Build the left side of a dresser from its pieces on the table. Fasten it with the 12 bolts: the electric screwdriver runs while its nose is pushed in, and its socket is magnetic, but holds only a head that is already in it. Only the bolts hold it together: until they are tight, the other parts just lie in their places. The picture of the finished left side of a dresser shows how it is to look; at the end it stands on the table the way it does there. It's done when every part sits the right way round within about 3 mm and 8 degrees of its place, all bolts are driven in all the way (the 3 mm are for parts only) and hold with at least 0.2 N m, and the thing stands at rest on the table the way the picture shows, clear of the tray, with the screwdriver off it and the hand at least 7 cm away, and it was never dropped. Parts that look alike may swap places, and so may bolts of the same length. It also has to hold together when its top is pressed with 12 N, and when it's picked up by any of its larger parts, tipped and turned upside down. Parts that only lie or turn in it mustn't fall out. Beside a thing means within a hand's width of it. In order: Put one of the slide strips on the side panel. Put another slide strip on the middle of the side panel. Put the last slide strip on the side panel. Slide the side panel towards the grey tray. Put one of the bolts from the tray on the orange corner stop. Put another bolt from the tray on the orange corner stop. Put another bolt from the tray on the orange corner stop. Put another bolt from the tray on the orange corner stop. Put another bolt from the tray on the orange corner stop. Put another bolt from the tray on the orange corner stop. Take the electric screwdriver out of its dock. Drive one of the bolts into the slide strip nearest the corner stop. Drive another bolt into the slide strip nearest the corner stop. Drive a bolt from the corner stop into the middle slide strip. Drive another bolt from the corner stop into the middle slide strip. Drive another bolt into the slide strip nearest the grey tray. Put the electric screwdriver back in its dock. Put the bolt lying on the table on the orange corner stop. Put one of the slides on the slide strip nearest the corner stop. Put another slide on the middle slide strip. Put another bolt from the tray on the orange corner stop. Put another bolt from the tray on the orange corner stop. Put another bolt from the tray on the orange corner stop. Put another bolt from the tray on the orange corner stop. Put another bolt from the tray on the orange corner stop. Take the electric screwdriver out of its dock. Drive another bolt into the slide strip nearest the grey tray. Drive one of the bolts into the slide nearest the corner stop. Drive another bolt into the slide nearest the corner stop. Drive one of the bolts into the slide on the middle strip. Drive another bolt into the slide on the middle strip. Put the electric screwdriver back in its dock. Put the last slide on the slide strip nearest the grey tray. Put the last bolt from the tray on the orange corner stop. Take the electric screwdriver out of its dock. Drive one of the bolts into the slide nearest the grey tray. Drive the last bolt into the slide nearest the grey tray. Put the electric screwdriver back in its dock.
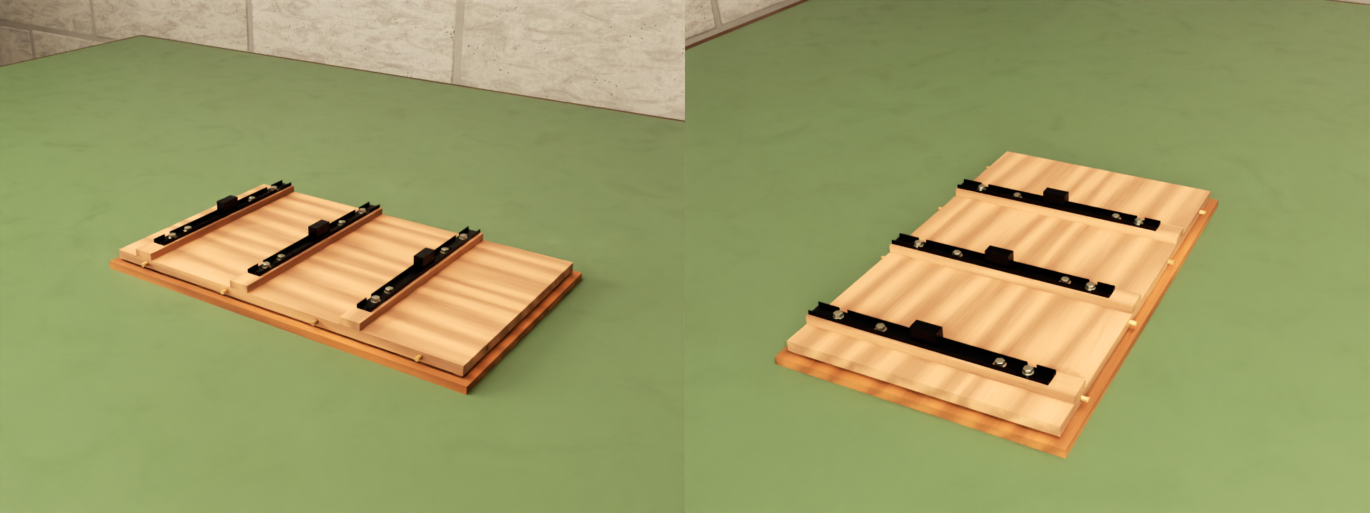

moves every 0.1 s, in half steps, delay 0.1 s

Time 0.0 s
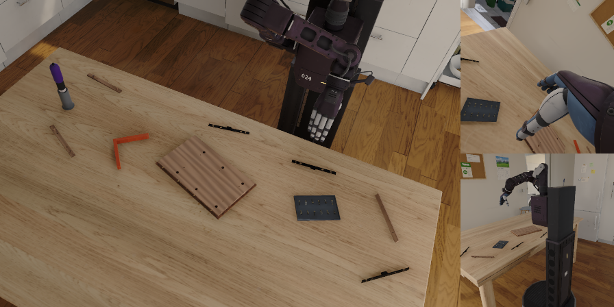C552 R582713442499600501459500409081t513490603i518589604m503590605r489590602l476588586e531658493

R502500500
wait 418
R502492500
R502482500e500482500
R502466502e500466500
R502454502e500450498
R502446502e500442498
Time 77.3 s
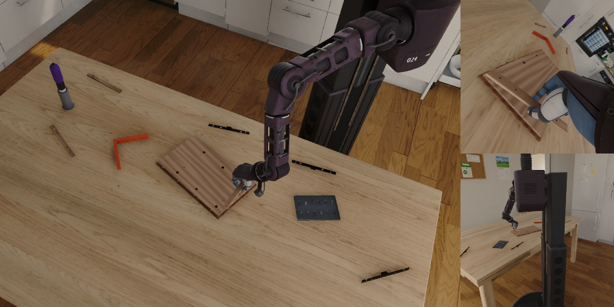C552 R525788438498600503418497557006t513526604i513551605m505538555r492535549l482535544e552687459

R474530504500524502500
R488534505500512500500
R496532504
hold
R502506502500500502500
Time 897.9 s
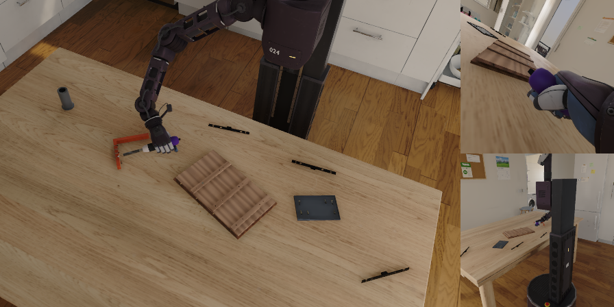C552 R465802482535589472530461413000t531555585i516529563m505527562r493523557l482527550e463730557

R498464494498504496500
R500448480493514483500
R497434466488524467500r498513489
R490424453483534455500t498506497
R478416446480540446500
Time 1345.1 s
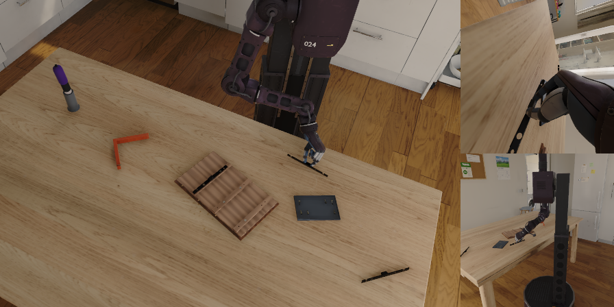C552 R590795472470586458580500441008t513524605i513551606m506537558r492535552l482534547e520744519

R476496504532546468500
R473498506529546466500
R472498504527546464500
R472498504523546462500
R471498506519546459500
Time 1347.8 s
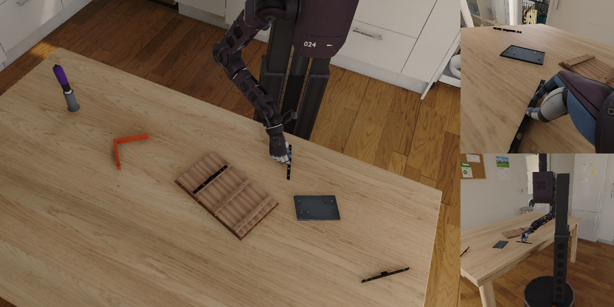C552 R574800478549587494488500401007t513524605i513551606m506537558r492535552l482534547e512736549

hold
R502500498
hold
hold
hold
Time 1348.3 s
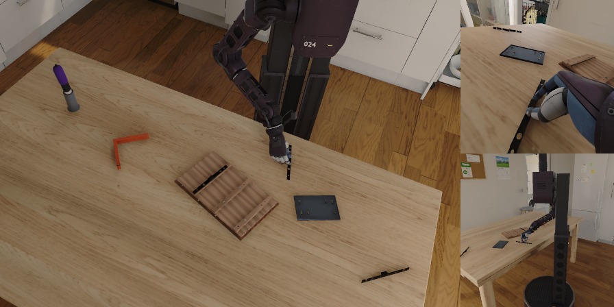C552 R574801478549587494488500401007t513524605i513551606m506537558r492535552l482534547e512736549

hold
Rt500504499i500497499
Rt500501500i500499500
Rt500499500i500501500
Rt500497500i500503500
Rt500495500i499505500
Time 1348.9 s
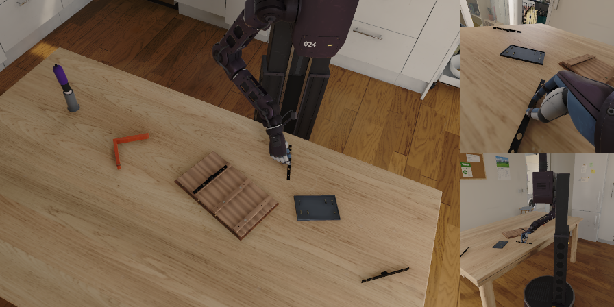C552 R574801478549587494488500401009t513523605i513552606m506537558r492535552l482534547e512736549

Rt500490499i500512499m500500502r500500501l500500501
Rt500495499i500509499r500500502
Rt500498500
Rt500501500i500501500m500500503r500500502l500500501
Rl500500501
Rl500500501
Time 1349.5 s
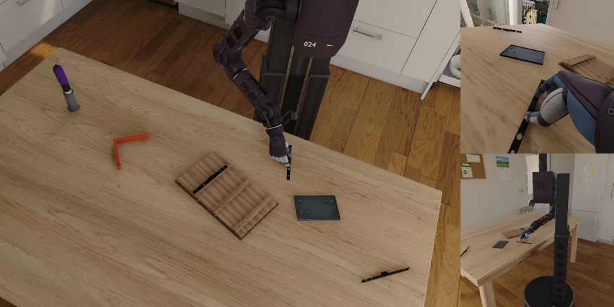C552 R574801478549587494488500401021t513516604i513562605m506537561r492534554l482534548e512736549

Rr500499501l500499502
Rl500499501
R498490498
R494478498
R492470499
R490470501
R492474501
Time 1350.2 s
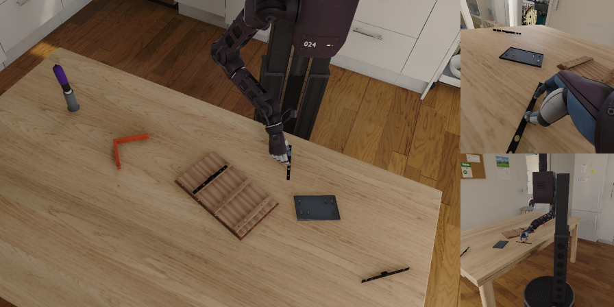C552 R572797478549587494488500401020t513517604i513562605m506537562r492533555l482533550e510735549

R494480502
R498488500
hold
hold
hold
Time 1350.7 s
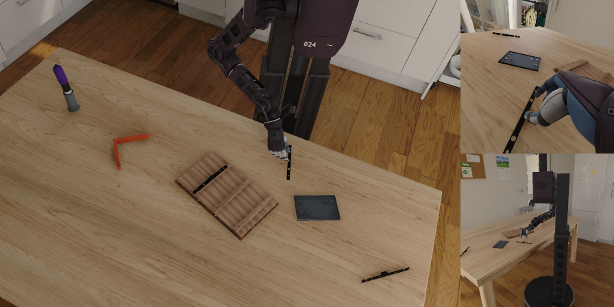C552 R571793478549587494488500401020t513517604i513562605m506537562r492533555l482533550e507733549

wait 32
R502498498t500504500i500496500
R502484498500496502500t500509499i501491499m500500499
R502472498498488506500t501521495i502480495m500500497r500500498l500500498
R504472496495474512500t503531488i505471487l501500498
R506486496493460517500t500496501i499505501m499500501r500500501l500500501
R508494497491450519500
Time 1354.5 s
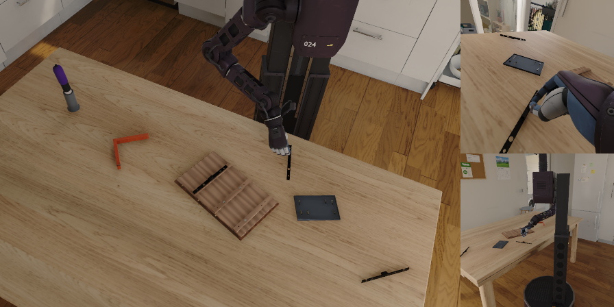C552 R571789478545589497499498400000t514535600i515543601m506537560r492533554l482533548e503732546

R506496496490444521500t499486504l500500501
R506496498490442521500e451480406
R506496498488442521500
R506496498489442519500
R508494499489442517500
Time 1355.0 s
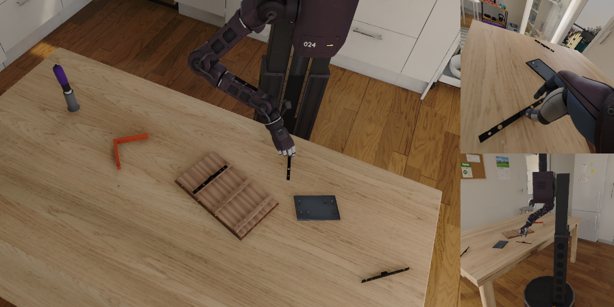C552 R572788478527596505544492411014t513521605i513557605m505537562r492533556l482533550e492729527

R508494499489440517500l500500501
R510496499489440515500
R508496499489440515500
R508496501491442513500
R508494501491442513500
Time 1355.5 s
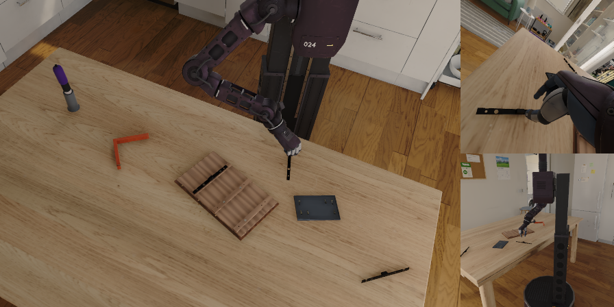C552 R573787478511599505582494444014t513521605i513557605m505537562r492533556l482533550e488724508

R508496501491444511500
R510496501491450511500
R508502501493458510500
R506516502496470506500
R504532502498482504500
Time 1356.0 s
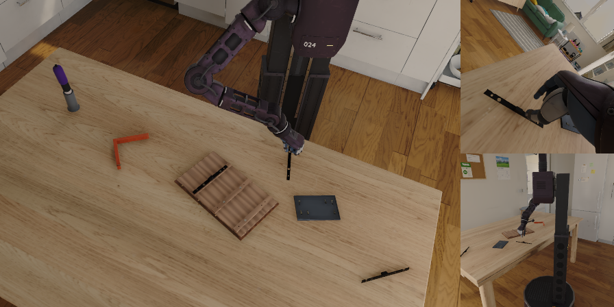C552 R574787478500600500598500482014t513521605i513557605m505537562r492533556l482533550e490718492

R502538502
R502532500
R502518500
hold
hold
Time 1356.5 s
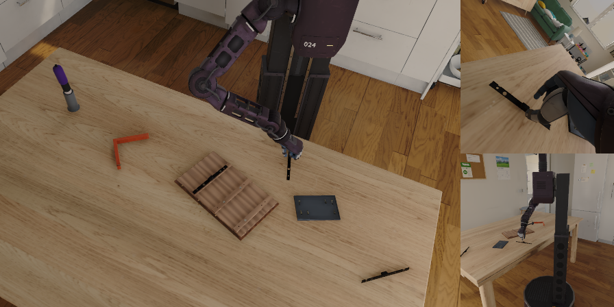C552 R574794479499600499599501487014t513521605i513557605m505537562r492533556l482533550e493720489

hold
R500500500
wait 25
R502502500
R504514500
R506526500
R506532498
R504528498
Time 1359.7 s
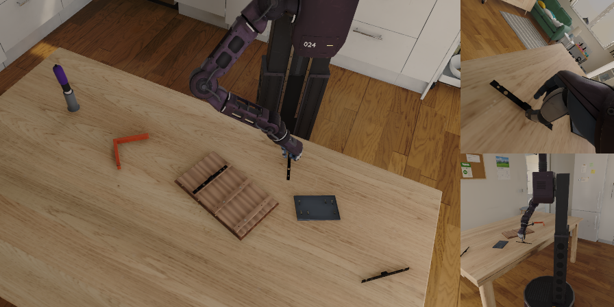C552 R574796479499600499599501487014t513521605i513557605m505537562r492533556l482533550e494721489

R502522500e508504495
R500516502
R502510500
R502504500
hold
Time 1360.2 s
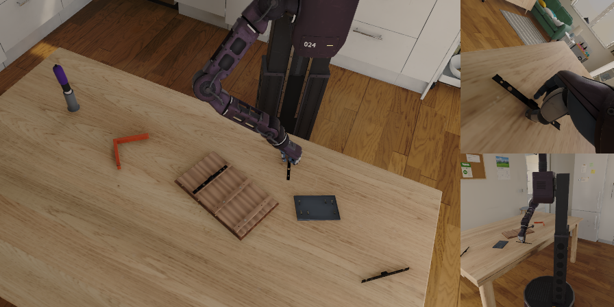C552 R574801479499600499599501487014t513521605i513557605m505537562r492533556l482533550e496722489

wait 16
Rt500506500i500496500
hold
Ri500495500
Rt500505500i500495500
Rt500505500i500495500
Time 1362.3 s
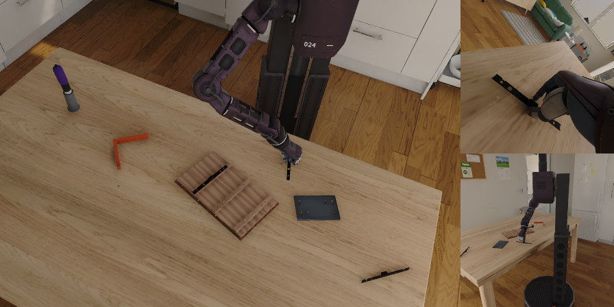C552 R574801479499600499599501487007t513526605i513554605m505537562r492533556l482533550e496722489

Rt500505500i501495500
R500500500t500505500i501494500
Rt500505500i501494500
Rt500502499i500497499
Rt500504498i500495498m500500499r500500498l500500499
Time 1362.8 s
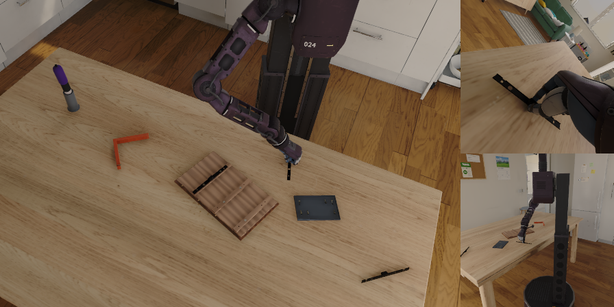C552 R574801478499600499599500487000t513531605i513549606m505537562r492533556l482533550e496722489

Rm500500498l500500498
Rr500500498
Ri500497499m501500498r500500498l500500498
Rr500501498l500501498
Rm500499498
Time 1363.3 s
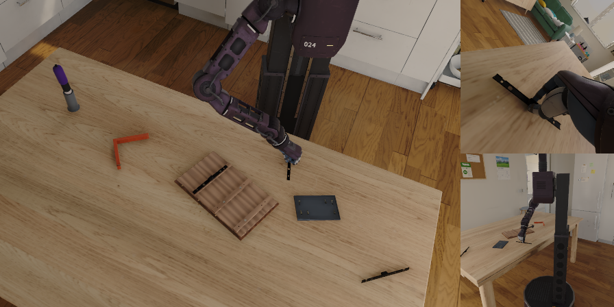C552 R574801478499600499599501487000t513531604i513548606m505537560r492533553l482533548e496722489

hold
hold
Ri501496499
hold
hold
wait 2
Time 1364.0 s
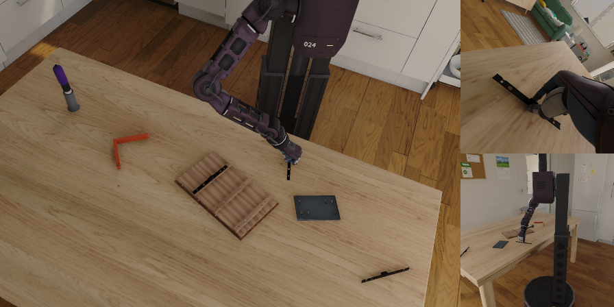C552 R574801478499600499599501487000t513531604i514548606m505536558r492534552l482534547e496722489

hold
hold
hold
hold
hold
hold
hold
hold
hold
Rt501503499
hold
hold
hold
Rt500504499
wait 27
R502496500
R502482500
R500462498
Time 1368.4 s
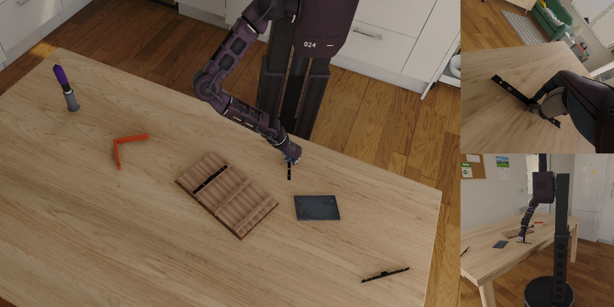C552 R574801479499600499599501487000t513531604i514548606m505536558r492534552l482534547e496722489

R491446491500502500500t501503499
R477440480500506500500
R457454461502514500500
R438474447504518502500
R427490436504522502500t500504499
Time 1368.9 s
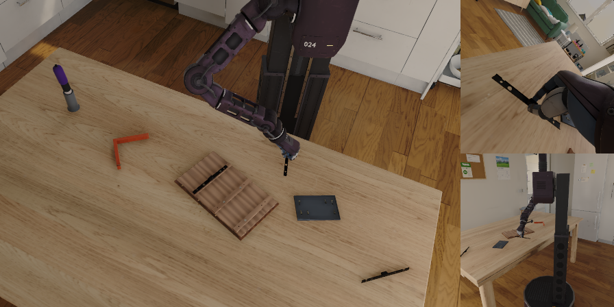C552 R568789473499600500598501481000t513531604i514548606m505536558r492534552l482534547e489715488

R421494434502524504500
R417494434502528502500
R418492438502528502500
R419490436500528502500
R421490436500528502500
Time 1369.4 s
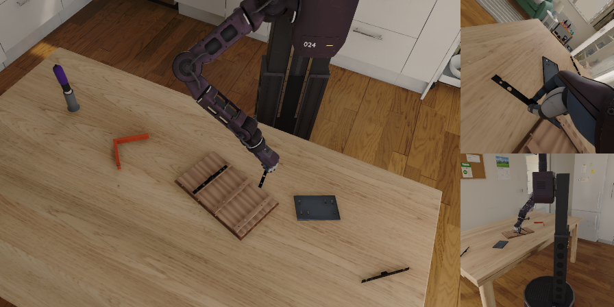C552 R549788458498600503592503461000t513531604i514548606m505536558r492534552l482534547e481704488

R421492434498530502500
R423494434498530500500
R424494438498528500500
R426494442496526500500e495464484
R432496449496522500500e497474488
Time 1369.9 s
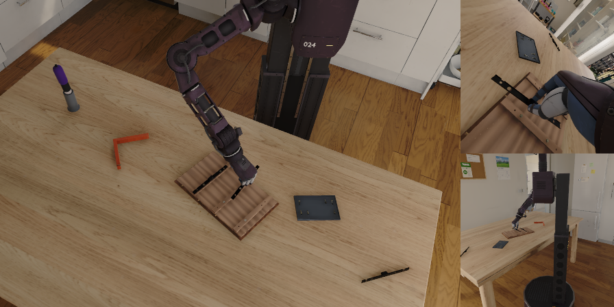C552 R529786443498600502580503440000t513531604i514548606m505536558r492534552l482534547e477696488

R441504457496518500500
R464522477
R484538493498504502500
R498542500
R502534500
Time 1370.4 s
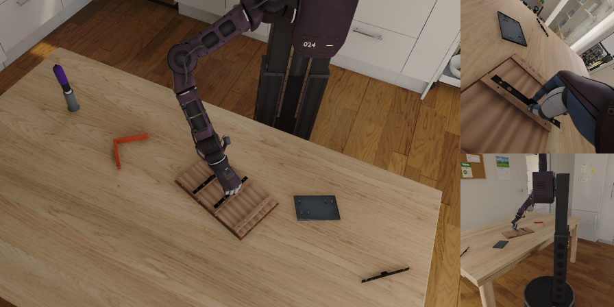C552 R519791435498600500573501432000t513531604i514548606m505536558r492534552l482534547e478697487

R502518500
hold
R502500502
hold
hold
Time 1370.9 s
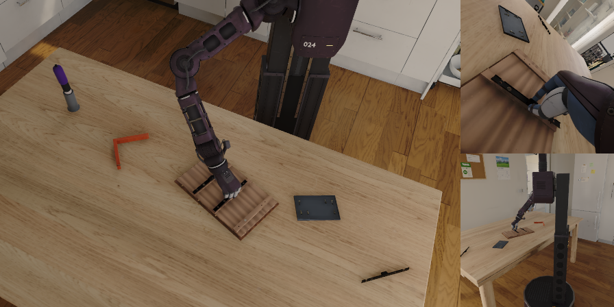C552 R519794435498600500573501432000t513531604i514548606m505536558r492534552l482534547e480701488

hold
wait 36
R502500500498504496500
R502502500493508489500
R500502502493508489500
R500500504494504494500
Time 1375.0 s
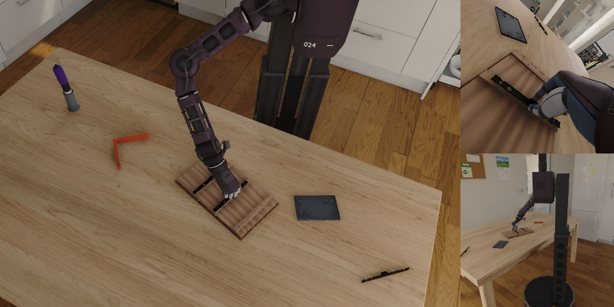C552 R519795435502600497571496430000t513531604i514548606m505536558r492534552l482534547e479703491

hold
hold
hold
hold
hold
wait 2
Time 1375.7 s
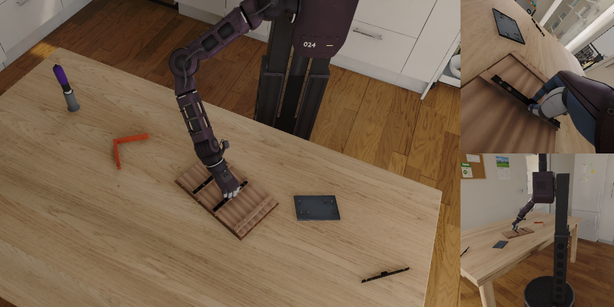C552 R519795435504600496570494429000t513531604i514548606m505536558r492534552l482534547e479705494

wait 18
R502500500
R502502500
R502504500
R502504500
R502506500
hold
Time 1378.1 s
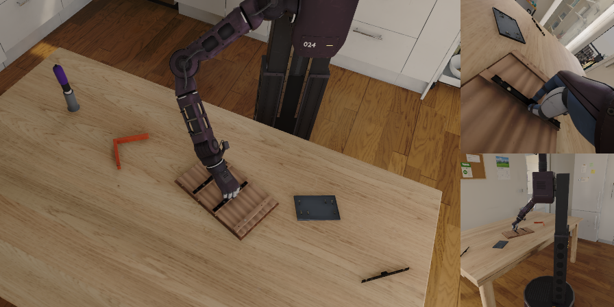C552 R519796435504600496570494429000t513531604i514548606m505536558r492534552l482534547e480706494

hold
hold
R502500500
hold
hold
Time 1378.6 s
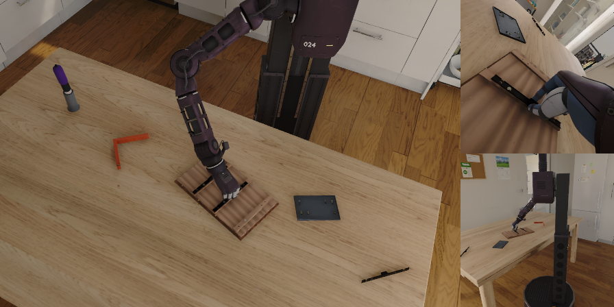C552 R519796435504600496570494429000t513531604i514548606m505536558r492534552l482534547e480707494

hold
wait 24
Rt500502500i500498500
Rt500499500i500501500
Rt500497500i500502500
Rt500495500i500504500
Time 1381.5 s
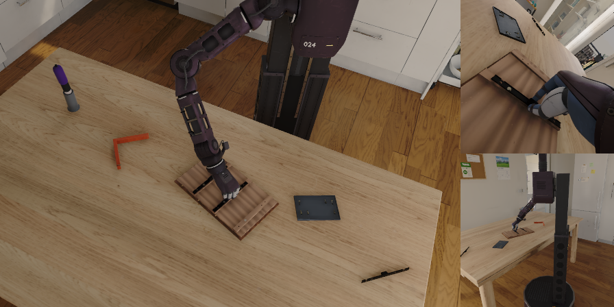C552 R519796435504600496570494429000t513530605i514549606m505536558r492534552l482534547e480707494

Rt500490500i499510500m500500501r500500501l500500501
Rt500492500i499509499m500500502r500500502
Rt500495500i499506499l500499502
Rm500500502r500500502l500499502
Rm500500502
